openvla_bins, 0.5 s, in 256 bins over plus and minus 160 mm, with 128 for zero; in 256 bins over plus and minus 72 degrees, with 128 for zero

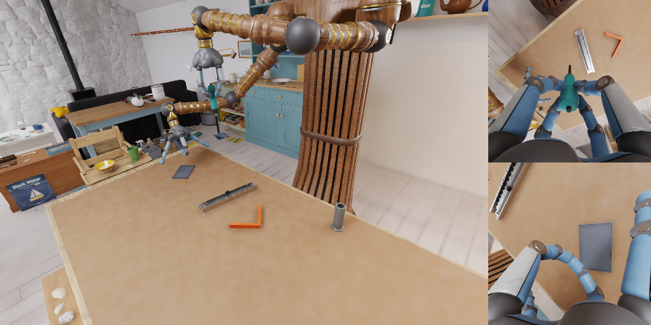R -337 -42 1393, 35 93 10, -42 5 91, 0, tips 0 -7 163, 141 0 162, 1 8 163, -142 0 161. L -139 -309 1052, 8 87 49, 82 22 -52, 29, tips 0 23 178, 24 -1 178, -2 -26 178, -24 1 178. Base. Camera 737, -7 -87 -49

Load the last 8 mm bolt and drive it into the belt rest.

170 121 97 74 94 113 0 128 128 128 128 128 128 128 128 128 128 128 128 128 128 128 128 128 128 18 128 128 128 128 128 128 128 128 128 128 128 128 128 128 128
